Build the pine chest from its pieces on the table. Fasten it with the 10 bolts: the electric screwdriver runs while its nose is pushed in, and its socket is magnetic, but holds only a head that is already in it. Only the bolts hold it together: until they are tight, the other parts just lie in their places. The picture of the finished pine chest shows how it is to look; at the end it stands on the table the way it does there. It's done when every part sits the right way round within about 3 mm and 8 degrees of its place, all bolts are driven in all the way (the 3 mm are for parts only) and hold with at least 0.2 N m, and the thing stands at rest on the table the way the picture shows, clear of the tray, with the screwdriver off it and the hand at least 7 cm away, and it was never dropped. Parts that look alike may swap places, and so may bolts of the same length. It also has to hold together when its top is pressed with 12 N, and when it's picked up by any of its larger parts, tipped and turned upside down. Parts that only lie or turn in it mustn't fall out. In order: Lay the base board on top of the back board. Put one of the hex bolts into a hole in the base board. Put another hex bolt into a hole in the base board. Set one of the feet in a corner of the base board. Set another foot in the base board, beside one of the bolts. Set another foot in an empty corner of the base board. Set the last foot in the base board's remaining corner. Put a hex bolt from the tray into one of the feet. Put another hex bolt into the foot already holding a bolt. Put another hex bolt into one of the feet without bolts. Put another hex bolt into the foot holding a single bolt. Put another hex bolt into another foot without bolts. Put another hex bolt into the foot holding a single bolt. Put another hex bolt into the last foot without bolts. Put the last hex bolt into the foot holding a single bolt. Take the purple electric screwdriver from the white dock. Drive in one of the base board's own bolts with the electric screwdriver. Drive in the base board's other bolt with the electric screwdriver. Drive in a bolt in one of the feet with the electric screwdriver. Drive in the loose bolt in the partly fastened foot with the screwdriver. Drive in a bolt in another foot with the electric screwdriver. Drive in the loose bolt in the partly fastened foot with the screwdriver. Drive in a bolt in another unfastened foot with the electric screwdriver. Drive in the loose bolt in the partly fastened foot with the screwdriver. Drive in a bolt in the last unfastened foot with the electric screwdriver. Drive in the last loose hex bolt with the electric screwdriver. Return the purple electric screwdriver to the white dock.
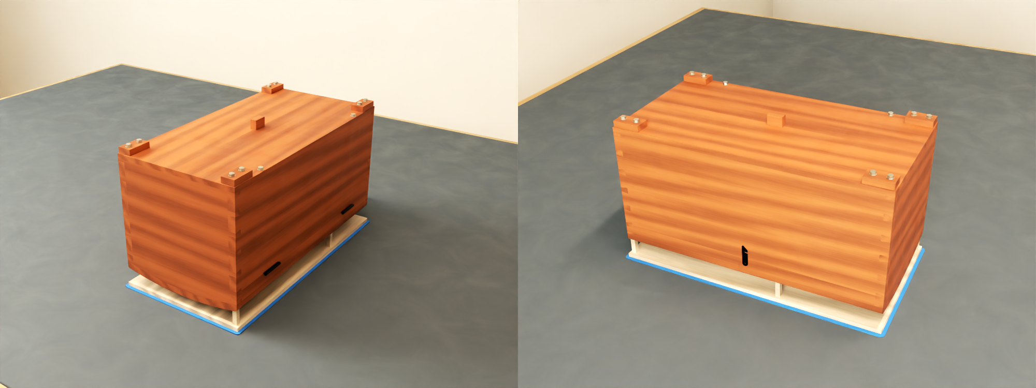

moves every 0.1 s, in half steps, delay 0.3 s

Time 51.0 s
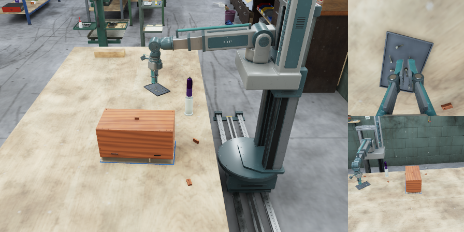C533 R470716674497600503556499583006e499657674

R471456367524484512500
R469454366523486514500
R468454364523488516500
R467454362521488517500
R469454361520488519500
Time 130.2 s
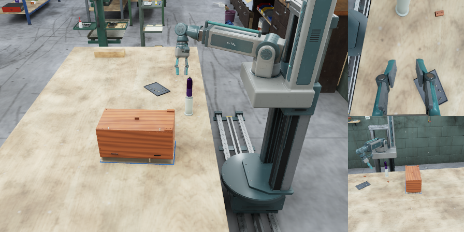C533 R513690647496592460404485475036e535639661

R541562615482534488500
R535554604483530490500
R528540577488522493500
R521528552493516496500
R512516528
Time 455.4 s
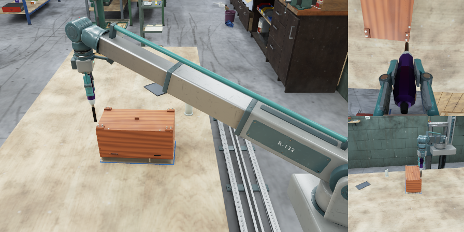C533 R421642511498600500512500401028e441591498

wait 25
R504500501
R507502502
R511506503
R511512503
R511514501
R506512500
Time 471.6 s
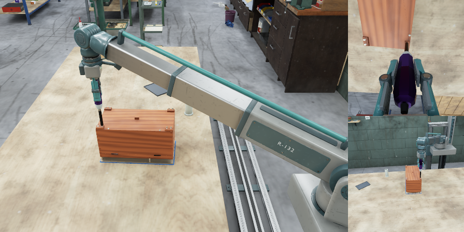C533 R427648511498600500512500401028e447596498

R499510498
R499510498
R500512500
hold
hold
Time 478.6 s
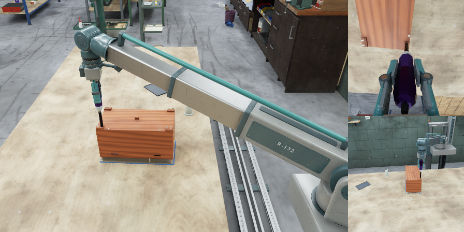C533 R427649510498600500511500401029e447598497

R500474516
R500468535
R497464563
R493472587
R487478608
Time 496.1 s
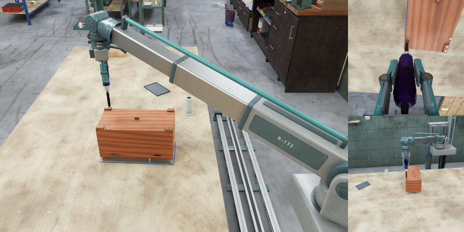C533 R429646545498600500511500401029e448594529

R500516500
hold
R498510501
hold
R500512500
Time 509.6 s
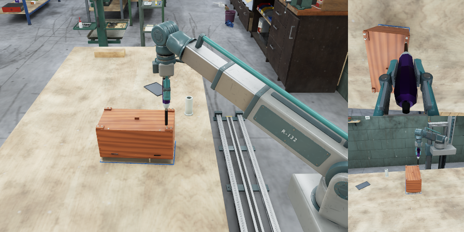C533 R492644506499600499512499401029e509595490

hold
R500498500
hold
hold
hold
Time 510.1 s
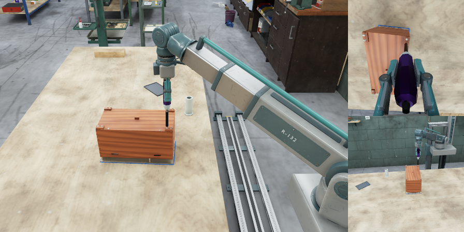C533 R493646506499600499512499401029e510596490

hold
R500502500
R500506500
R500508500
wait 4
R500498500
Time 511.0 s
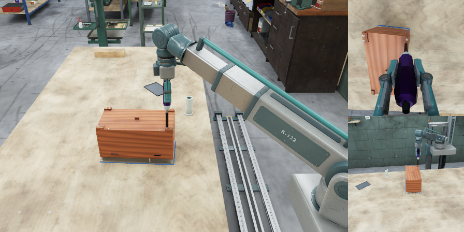C533 R493647506499600499512499401029e510597490

hold
hold
hold
hold
hold
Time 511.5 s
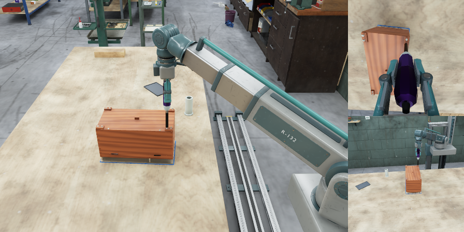C533 R493647506498600499512499401029e510597490

hold
hold
R499502498
R497506497
R497510497
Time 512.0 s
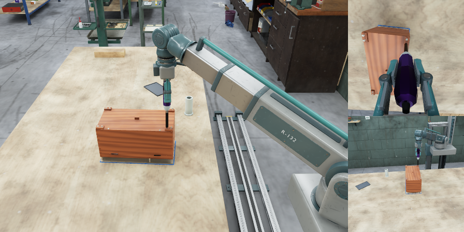C533 R493647506499600499512499401029e510597490

R497512497
hold
hold
hold
R500508500
R500510500
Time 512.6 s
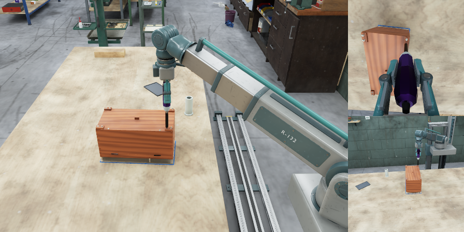C533 R493647506499600500512500401029e509598489

hold
hold
hold
hold
R499510498
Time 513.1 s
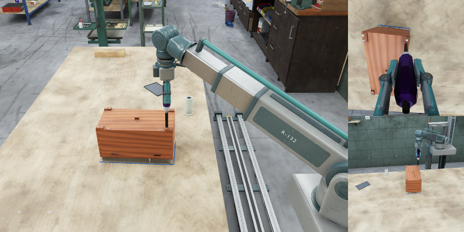C533 R493648506499600500512500401029e509598489

hold
hold
hold
hold
R498510501
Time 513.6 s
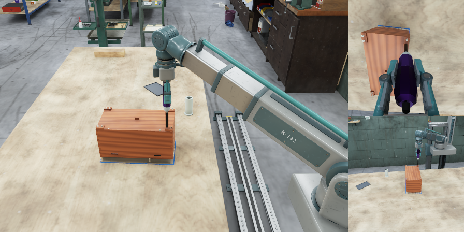C533 R493648506499600500512500401029e509598489

hold
hold
hold
R498512499
hold
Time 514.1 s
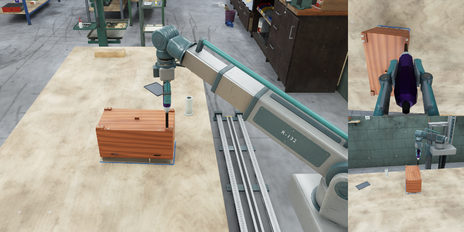C533 R493648506499600500512500401029e509598490

hold
hold
R498510501
hold
hold
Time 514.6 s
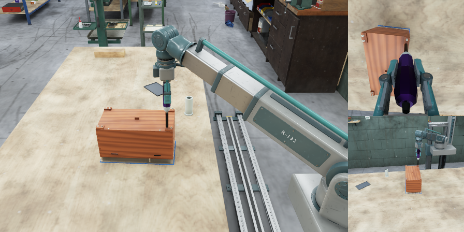C533 R493648506499600500512500401029e509598489

hold
R499512498
hold
hold
R498510501
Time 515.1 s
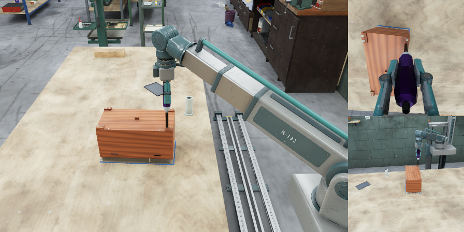C533 R493648506499600500512500401029e509598490

R498510501
hold
hold
R498512499
hold
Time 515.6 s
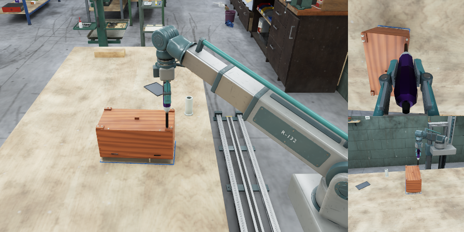C533 R493648506499600500512500401029e509598490

hold
hold
hold
hold
hold
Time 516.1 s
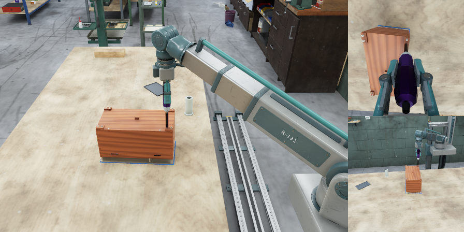C533 R493648506499600500512500401029e509598489

hold
hold
hold
hold
R500510500
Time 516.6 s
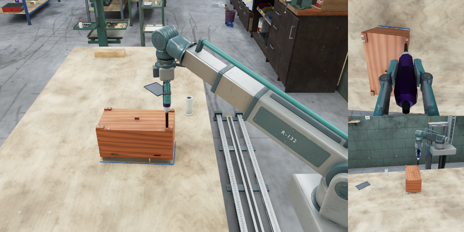C533 R493648506499600500512500401029e509598489

hold
hold
R498512501
hold
R498512499
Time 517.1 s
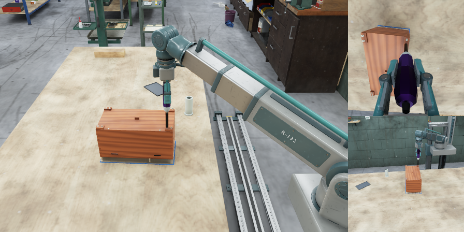C533 R493648506499600500512500401029e509598490

hold
hold
hold
R498510501
hold
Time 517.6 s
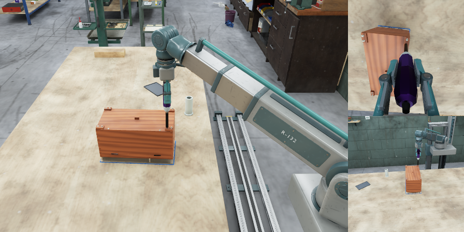C533 R493648506499600500512500401029e509598490

hold
R500512500501500502500
hold
hold
hold
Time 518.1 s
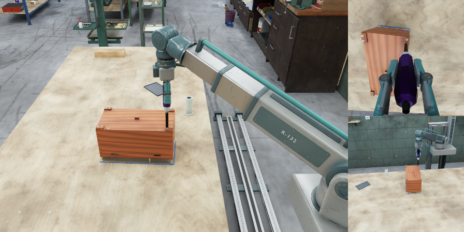C533 R493648506499600500512500401028e509598490

hold
hold
R498508499
R498500499
R498492499
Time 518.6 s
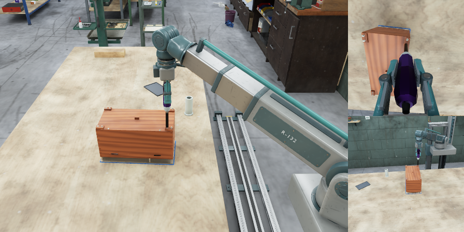C533 R493648506499600501512501401029e510598489

R498486501
hold
hold
hold
hold
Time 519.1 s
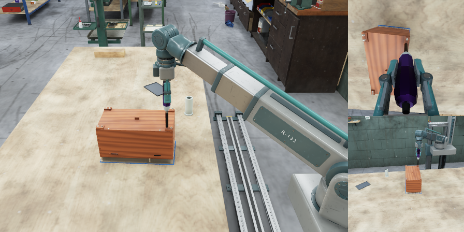C533 R493647506499600500512501401029e510597489

hold
hold
hold
hold
R500498500498500501500
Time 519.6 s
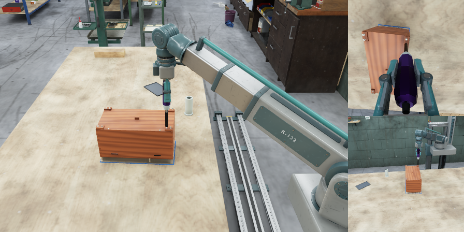C533 R493646506498600500512500401029e510597489

R502498499498500499500
hold
hold
hold
hold
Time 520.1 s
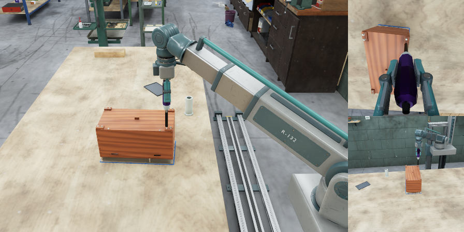C533 R493646506498600500512500401029e510596490

hold
hold
hold
R498498501
hold
hold
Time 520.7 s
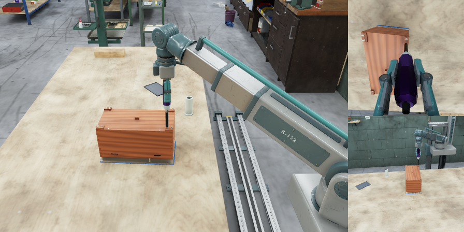C533 R493646506499600499512499401029e510596490

hold
hold
hold
hold
hold
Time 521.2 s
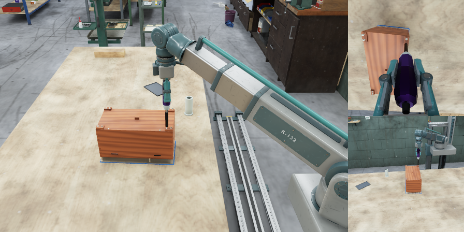C533 R493646506499600499512499401029e509596490

hold
hold
R500502500
R500504500
R500506500
hold
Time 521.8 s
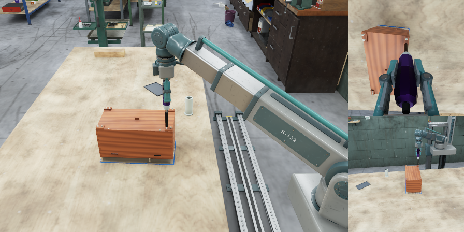C533 R493646506499600499512499401029e509596490

hold
hold
hold
hold
hold
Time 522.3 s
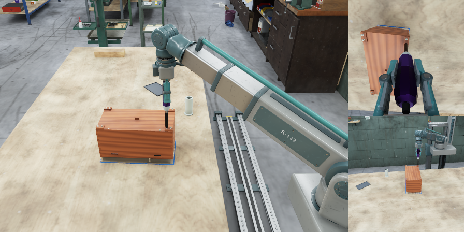C533 R492647506499600499512499401029e509597490

hold
hold
hold
hold
hold
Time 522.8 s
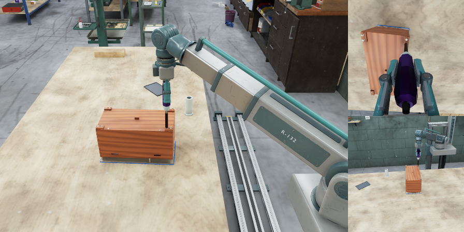C533 R493647506499600499512499401029e509597490

hold
R500500500
R500504500
R500508500
R500512500
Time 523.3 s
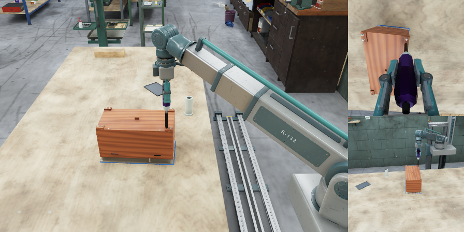C533 R493647506499600499512499401029e509597490

R500512500
hold
hold
R500508500
hold
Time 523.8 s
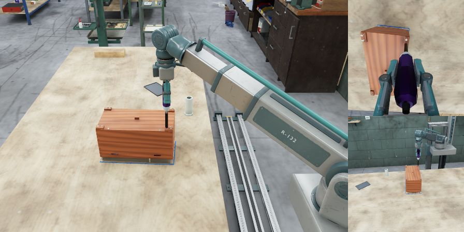C533 R493648506499600499512499401029e509598490

R500510500
hold
hold
hold
R500510500
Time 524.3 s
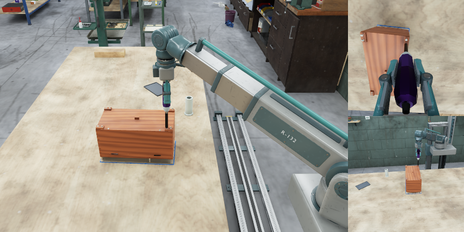C533 R493648506499600499512499401029e509598490

hold
hold
hold
R500510500
hold
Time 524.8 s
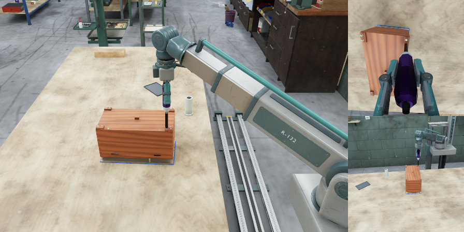C533 R493648506499600499512499401029e509598490

R500510500
R500510500
hold
R500510500
R500510500
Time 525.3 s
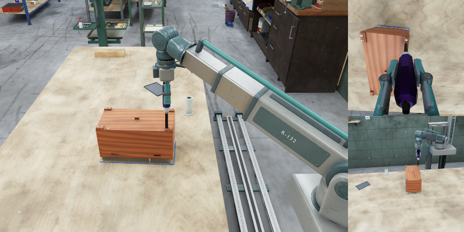C533 R493649506499600499512499401029e509599490

hold
R500510500
hold
R500510500
hold
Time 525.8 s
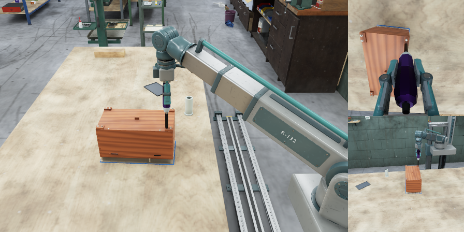C533 R493649506499600499512499401029e509599490

R500512500
hold
R500510500
hold
R500510500
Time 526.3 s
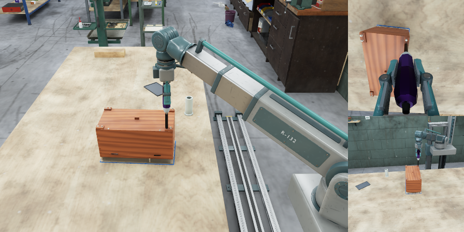C533 R493649506499600499512499401029e509599490

hold
R500512500
hold
R500510500
hold
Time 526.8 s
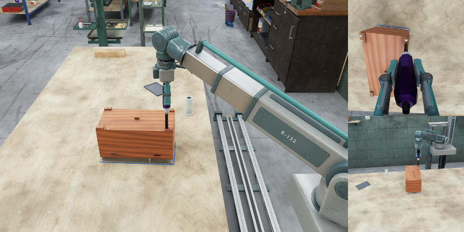C533 R493649506499600499512499401029e509599490

R500510500
hold
R500512500
hold
hold
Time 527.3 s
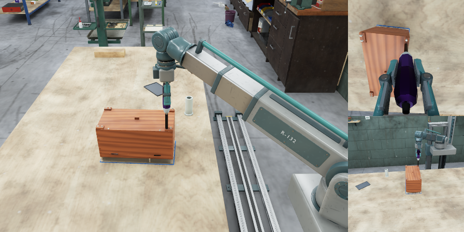C533 R493649506499600499512499401029e509599490

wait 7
R500510500
R500506500
R500500500
R502490499
R502482499
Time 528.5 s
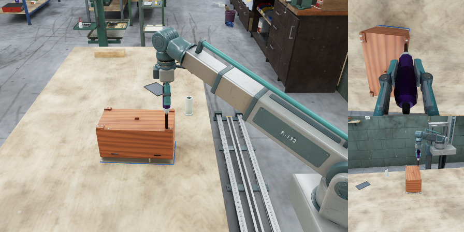C533 R493649506499600499512499401029e509599490

R506478498
R510476499
R518478497
R520488498
R520494498
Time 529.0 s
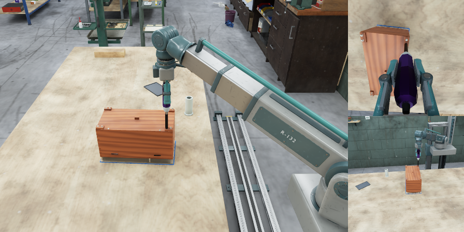C533 R493648506499600499512499401029e510598490

R516496500
R510498499
hold
hold
R502498499
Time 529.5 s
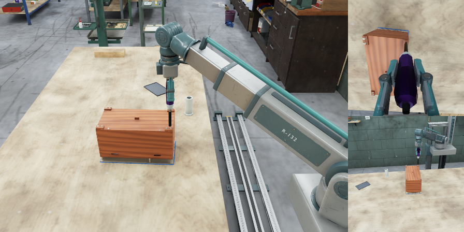C533 R496645505499600499512499401029e513596489

hold
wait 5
R500502500
R500506500
R500510500
R500512500
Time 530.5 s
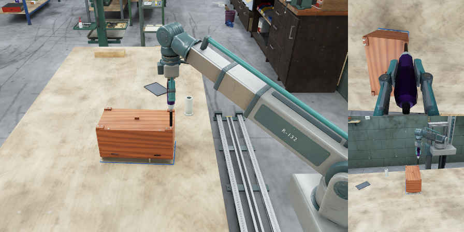C533 R497645505499600499512499401029e513596489

R500514500
R500514500
R502516499
R500512500
R500508500
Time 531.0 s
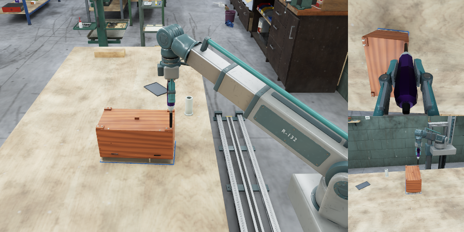C533 R497647505499600499512499401029e513597489

hold
hold
R500508500
hold
R500508500
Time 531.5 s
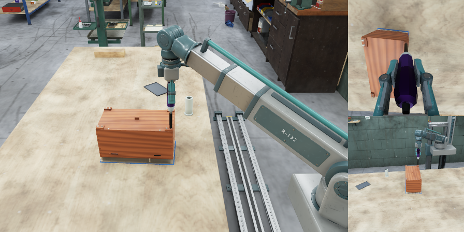C533 R497648505499600499512499401029e513598489

hold
R500508500
hold
R500510500
hold
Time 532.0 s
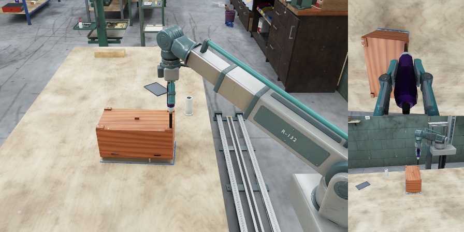C533 R497648505499600499512499401029e513598489

hold
hold
hold
R500508500
R500510500
